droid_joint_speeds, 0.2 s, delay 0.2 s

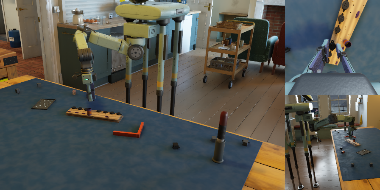R joints 54 109 -95 106 -68 78 104, 700 15 99, -4 8 -100, 82 57 1, 21. Torso joints 620. Base. Camera 1797 1035 707, -79 -49 -37, -53 85 2

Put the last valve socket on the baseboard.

[-0.09, -0.06, -0.21, 0.04, -0.16, -0.15, 0.36, 0.89, 0.000, 0.000, 0.000, 0.00]
